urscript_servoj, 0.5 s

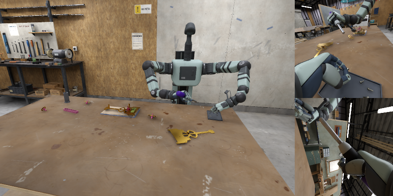R joints 109 29 23 88 -61 9 -104, 635 -70 162, 78 46 -43, 0 68 74, 0, tips 29 54 86, 16 31 58, 4 30 57, -8 27 54. L joints 110 38 32 85 -14 -48 -47, 490 124 44, -50 -43 -75, -60 80 -5, 0, tips 15 -32 90, 16 -43 92, 5 -38 53, -9 -36 47. Torso joints 607. Base. Camera 1568 -277 526, -94 -6 -34, -6 100 0
servoj([1.8961, 0.4994, 0.4035, 1.5283, -1.0584, 0.1621, -1.8187]) # right
rq_move(255) # right
set_thumb([0.029, 0.054, 0.086]) # right
set_index([0.016, 0.031, 0.058]) # right
set_middle([0.004, 0.030, 0.057]) # right
set_ring([-0.008, 0.027, 0.054]) # right
servoj([1.9148, 0.6556, 0.5573, 1.4798, -0.2437, -0.8370, -0.8145]) # left
rq_move(255) # left
set_thumb([0.015, -0.032, 0.090]) # left
set_index([0.016, -0.043, 0.092]) # left
set_middle([0.005, -0.038, 0.053]) # left
set_ring([-0.009, -0.036, 0.047]) # left
set_torso([0.607])
set_base([0.000, 0.000, 0.0000])

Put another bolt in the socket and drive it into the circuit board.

servoj([1.8816, 0.4632, 0.4187, 1.5348, -1.0472, 0.2012, -1.8320]) # right
set_thumb([0.029, 0.055, 0.085]) # right
set_index([0.018, 0.038, 0.047]) # right
set_middle([0.005, 0.038, 0.050]) # right
set_ring([-0.008, 0.038, 0.044]) # right
servoj([1.9685, 0.7337, 0.5610, 1.6221, -0.1737, -0.6338, -0.6604]) # left
set_thumb([0.017, -0.044, 0.083]) # left
set_index([0.019, -0.031, 0.083]) # left
